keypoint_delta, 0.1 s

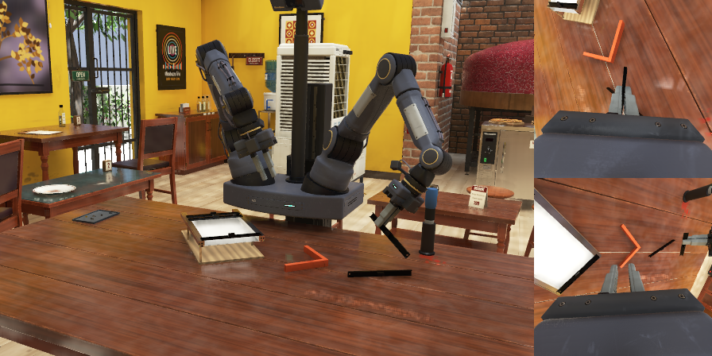R 9 289 1458, 40 91 -9, 89 -40 -22, 19. L 319 403 1369, -58 81 10, 71 45 54, 4. Base. Camera 535, 0 20 98, 100 -2 0

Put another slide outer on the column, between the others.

R511508491504499499504498503 L465497517479487498486487507 B500500500
